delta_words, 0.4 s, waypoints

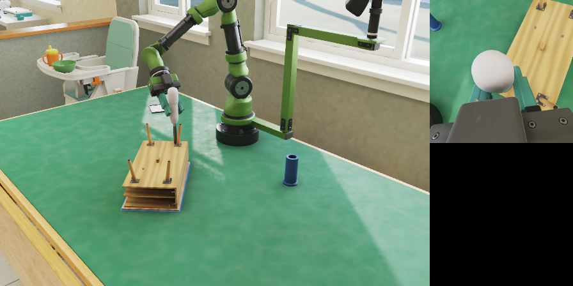R -135 520 1363, 36 70 -62, -86 0 -51, 33. Camera 717, 0 42 91, 100 0 0

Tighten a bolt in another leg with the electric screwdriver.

R left 1 up 15 tipaway 1 ccw 1 close 33
